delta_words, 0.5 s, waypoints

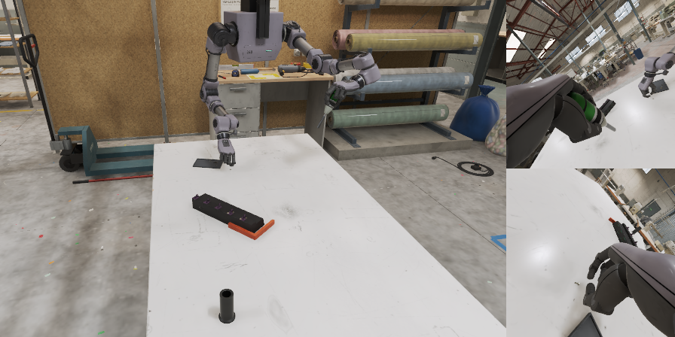R -112 804 1621, -8 99 -7, 42 -3 -91, 0, tips 15 36 108, 22 57 110, 5 43 74, -11 40 66, -27 37 60. L 358 446 1548, -44 88 -17, 81 47 35, 29, tips 15 -24 124, 22 -68 125, 5 -68 125, -12 -43 56, -28 -40 51. Base. Camera 831, 1 45 89, 100 -2 0

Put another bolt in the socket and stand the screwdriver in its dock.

R right 10 down 22 away 4 open 1t500500500i500499500m500500501r500500500l500500500 L up 1 close 15t503469489i500514496m499515494r500500500l500500500
